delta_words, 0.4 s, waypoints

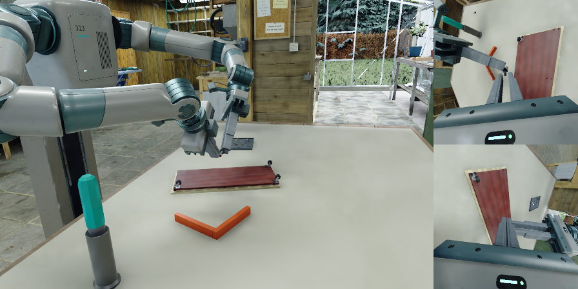R -21 284 816, 24 70 67, 23 -71 67, 0. L 13 280 845, -23 71 -67, -27 61 74, 16. Base. Camera 1156, -2 30 95, 100 5 0

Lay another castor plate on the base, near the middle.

R close 1 L left 2 down 5 near 5 tipaway 0 B500500500
